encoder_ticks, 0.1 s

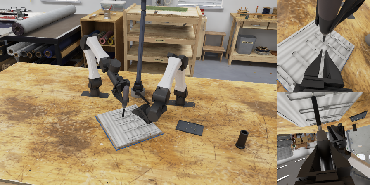R joints 45 -14 132 0 90 0, 336 -18 142, 61 63 -48, -72 70 0, 31. L joints 19 24 104 53 40 89, 344 35 90, -26 -72 -64, -94 34 0, 10. Camera 1373 222 798, -86 -14 -49, -17 99 2
2565,1893,3549,2053,3068,2047,31,2264,2327,3232,2646,2504,3056,10

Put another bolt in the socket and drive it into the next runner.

2565,1896,3554,2045,3068,2047,27,2264,2327,3232,2646,2504,3056,10
